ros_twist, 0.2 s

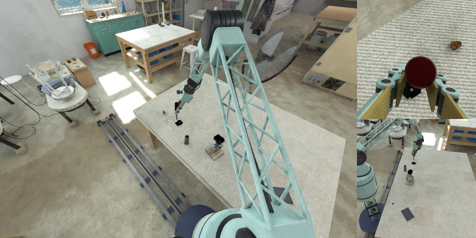R 838 408 181, -9 38 -92, 98 20 -1, 34. Base. Head 12 50. Camera 55 226 1014, 63 13 -77, 21 -98 0

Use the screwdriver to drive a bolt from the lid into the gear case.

twist: {linear: {x: 0.001, y: -0.002, z: -0.010}, angular: {x: 0.00, y: 0.00, z: 0.00}}
gripper: {position: 0.020}
cmd_vel: {linear: {x: 0.000, y: 0.000}, angular: {z: 0.00}}
head: {pan: 0.00, tilt: 0.00}
